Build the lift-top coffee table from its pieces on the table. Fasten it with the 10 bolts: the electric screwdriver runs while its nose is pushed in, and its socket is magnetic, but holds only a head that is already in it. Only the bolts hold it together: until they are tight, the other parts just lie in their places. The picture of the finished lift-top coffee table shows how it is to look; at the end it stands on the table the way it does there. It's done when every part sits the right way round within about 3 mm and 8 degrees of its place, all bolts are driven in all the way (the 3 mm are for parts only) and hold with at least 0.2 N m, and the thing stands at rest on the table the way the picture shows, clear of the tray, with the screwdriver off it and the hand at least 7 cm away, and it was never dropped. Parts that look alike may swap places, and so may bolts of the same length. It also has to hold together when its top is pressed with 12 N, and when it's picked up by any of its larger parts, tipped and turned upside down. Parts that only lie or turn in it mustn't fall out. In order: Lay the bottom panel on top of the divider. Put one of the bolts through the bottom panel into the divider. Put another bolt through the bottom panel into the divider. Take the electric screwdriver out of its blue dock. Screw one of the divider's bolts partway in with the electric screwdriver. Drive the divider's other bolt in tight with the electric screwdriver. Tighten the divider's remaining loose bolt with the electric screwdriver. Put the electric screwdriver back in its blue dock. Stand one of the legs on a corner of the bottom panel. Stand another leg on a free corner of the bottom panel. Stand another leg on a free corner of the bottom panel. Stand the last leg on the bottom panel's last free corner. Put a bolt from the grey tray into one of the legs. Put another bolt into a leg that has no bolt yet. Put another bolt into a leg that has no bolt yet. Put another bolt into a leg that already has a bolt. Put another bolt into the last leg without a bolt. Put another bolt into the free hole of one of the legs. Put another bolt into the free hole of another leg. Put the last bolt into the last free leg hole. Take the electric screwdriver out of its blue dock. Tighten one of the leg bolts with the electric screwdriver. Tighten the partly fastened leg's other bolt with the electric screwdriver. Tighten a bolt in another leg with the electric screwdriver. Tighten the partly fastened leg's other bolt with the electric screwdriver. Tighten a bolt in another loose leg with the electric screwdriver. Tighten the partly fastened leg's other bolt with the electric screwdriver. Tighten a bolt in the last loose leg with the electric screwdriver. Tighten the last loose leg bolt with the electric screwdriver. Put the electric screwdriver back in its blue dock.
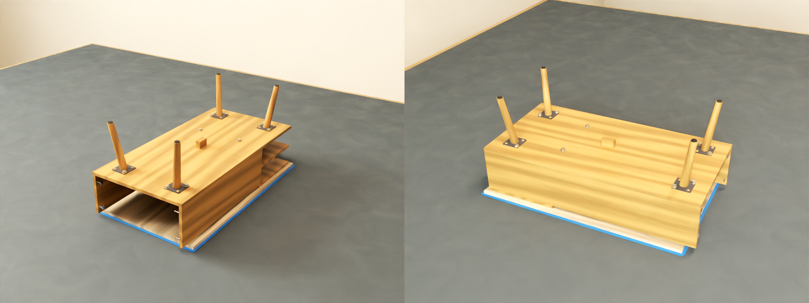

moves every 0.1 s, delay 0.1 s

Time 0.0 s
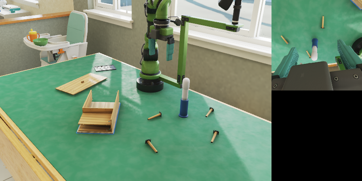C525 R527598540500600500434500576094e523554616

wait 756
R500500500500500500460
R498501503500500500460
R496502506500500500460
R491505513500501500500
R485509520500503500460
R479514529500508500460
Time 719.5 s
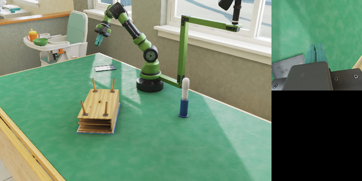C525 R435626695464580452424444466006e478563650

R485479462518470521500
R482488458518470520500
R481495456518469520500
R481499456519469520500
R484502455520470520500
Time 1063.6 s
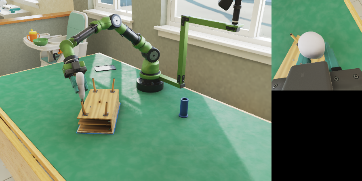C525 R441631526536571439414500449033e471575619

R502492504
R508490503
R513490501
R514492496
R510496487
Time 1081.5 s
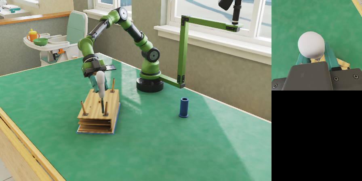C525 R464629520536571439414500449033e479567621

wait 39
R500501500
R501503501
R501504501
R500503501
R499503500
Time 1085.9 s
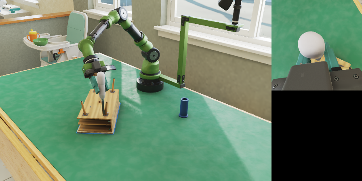C525 R465630521536571439414500449033e478567621

R499503500
hold
R499502501
R499503501
R498504500
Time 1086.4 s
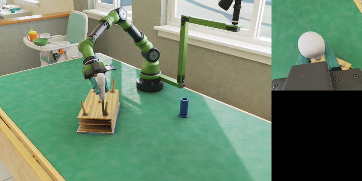C525 R465631521537570439414501449033e478568622

R498505500
R499506501
R499507501
R499507501
hold
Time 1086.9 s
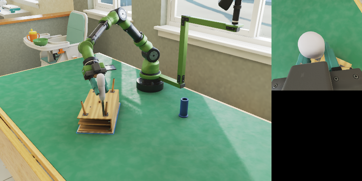C525 R465632521537570439414501449033e477568622

hold
hold
hold
hold
hold
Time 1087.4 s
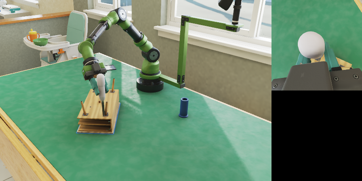C525 R465632521537570439414501449033e477568622

R499507501
R499508501
R499509501
hold
R499510501
hold
hold
R499509501
hold
hold
R499510501
hold
R499509501
hold
hold
hold
R499510501
hold
hold
R499509501
hold
hold
R499510501
hold
hold
hold
R499509501
hold
hold
R499510501
hold
hold
hold
R499509501
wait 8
Re491505504
R499508501
R499504500
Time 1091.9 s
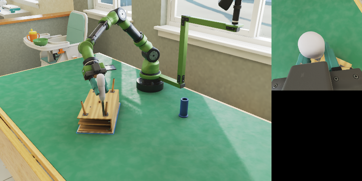C525 R465632521537570439414501449033e475569623

R500499499
R499494499
R499492499
R500492499
R500494499
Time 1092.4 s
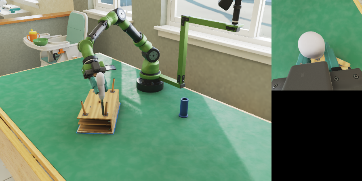C525 R464630520536571439414500449033e477568623

hold
R500499500
hold
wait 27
R501501501
R501502501
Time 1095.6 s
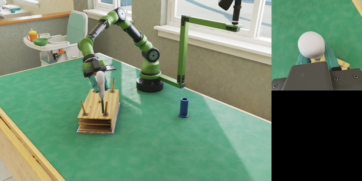C525 R464629520536571439414500449033e477568623

R501502501
R500503500
R500503500
R499503500
hold
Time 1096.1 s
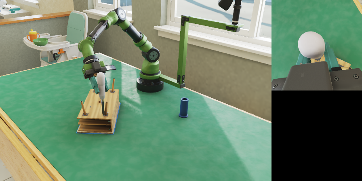C525 R465631520536571439414500449033e476568623

R499501501
R499502501
R498503501
R498504501
R498505501
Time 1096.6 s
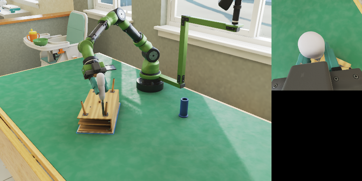C525 R464631521537570439414501449033e475569623

R499506501
R499507502
hold
hold
hold
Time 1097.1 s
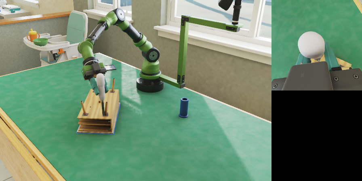C525 R464632521537569438414501449033e475569623

hold
hold
hold
R499506501
R499507501
R499508501
hold
R499508502
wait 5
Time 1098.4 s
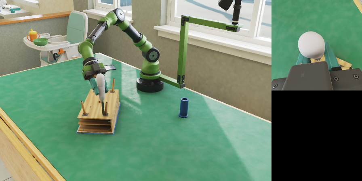C525 R464632521537569438414501449033e475569623

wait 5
R500509502
hold
hold
R499508501
hold
R499509501
hold
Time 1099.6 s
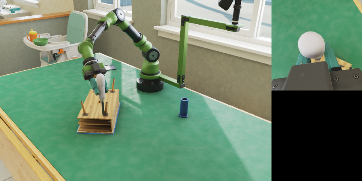C525 R464632521537569438414501449033e475569623

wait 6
R500510502
hold
R499509502
hold
R499509501
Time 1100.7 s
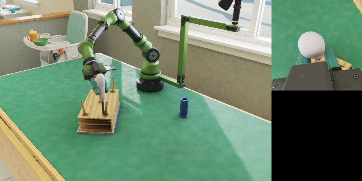C525 R464632521537569438414501449033e475569624

hold
hold
hold
hold
hold
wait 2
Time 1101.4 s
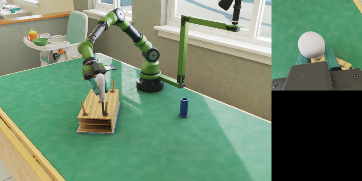C525 R464632521537569438414501449033e475569623

hold
hold
Re495504502
R500508501
R499504501
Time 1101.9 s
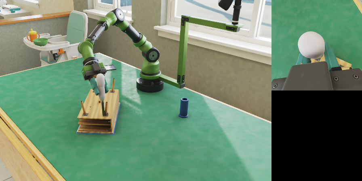C525 R464632521537569438414501449033e474570624

R499500500
R499495499
R499492499
R499491499
R500494499
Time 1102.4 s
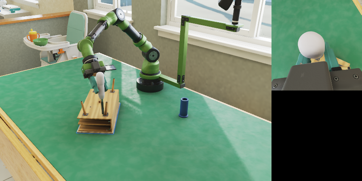C525 R464629521536571439414500449033e475569623

R500497500
hold
hold
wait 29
R501500500
R501503500
